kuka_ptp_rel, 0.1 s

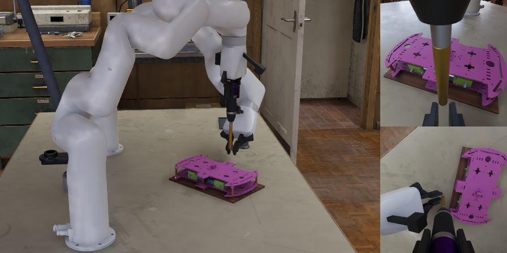R joints 30 28 21 75 -9 80 87, 481 97 270, -2 0 -100, -59 -81 1, 31. L joints -8 34 14 109 45 73 -141, 493 123 75, -40 -74 -54, -88 48 0, 13. Camera 208 -1636 709, 8 95 -30, 100 -8 0

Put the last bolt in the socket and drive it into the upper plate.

R: GRIP(19.1)
L: GRIP(17.1)
